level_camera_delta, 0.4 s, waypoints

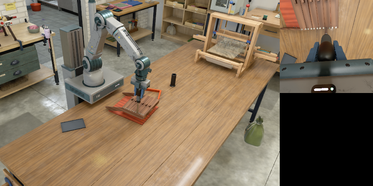R 32 873 1291, -6 100 3, 86 6 -50, 34. Base. Camera 1863, 2 55 83, 100 -4 0

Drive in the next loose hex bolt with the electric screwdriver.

R497504504496500498490 B500500500
